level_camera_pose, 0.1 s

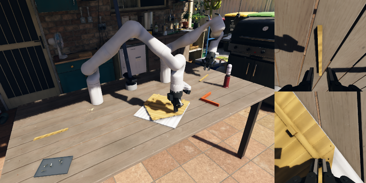R 204 587 869, 3 100 8, 35 6 -93, 6. L 612 551 1448, -29 91 -31, 72 0 -69, 26. Camera 641, -3 46 89, 100 7 0
R551647467503600508535506407006 L653638612471591469572500431026

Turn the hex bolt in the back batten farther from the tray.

R551647467504600508527506404006
